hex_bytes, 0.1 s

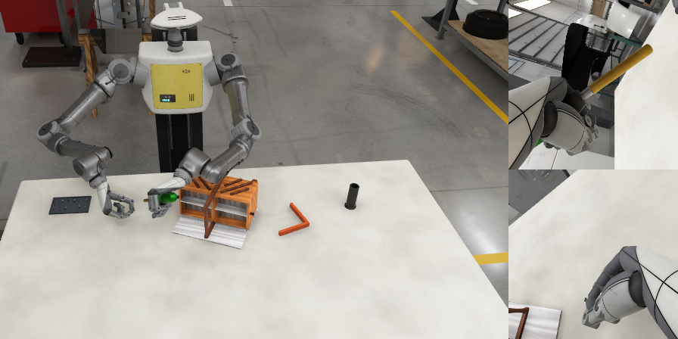R -389 1235 1359, 88 47 11, -18 53 -83, 0, tips 19 45 122, 19 57 124, 7 47 74, -11 44 67. L -260 1116 1186, -4 73 -68, 86 37 35, 0, tips 22 -64 115, 22 -41 73, 6 -40 73, -10 -36 67. Base. Camera 1333, 3 60 80, 100 -5 0

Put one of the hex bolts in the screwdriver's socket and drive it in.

8237EE82C7C887D85CFFF8008008008008008008008008008008008007AD80A7FE800800800FFF800800800800800800800800800800800800800800800
